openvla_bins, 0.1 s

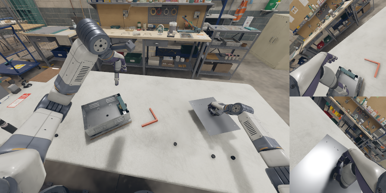R 484 118 783, -3 63 78, -16 -77 62, 0, tips 18 36 107, 19 54 109, 7 45 63, -10 43 56, -22 42 51. L -117 -101 514, 0 72 70, -15 69 -71, 96, tips 15 12 123, 21 -106 124, 4 -106 125, -13 -107 122, -28 -104 102. Base. Camera 1465, 0 -72 -70

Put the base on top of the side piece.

128 118 119 128 128 128 0 128 128 128 128 128 128 128 128 128 128 128 128 128 128 128 128 128 128 128 128 128 255 128 128 128 128 128 128 128 128 128 128 128 128 128 128 128 128 128 128
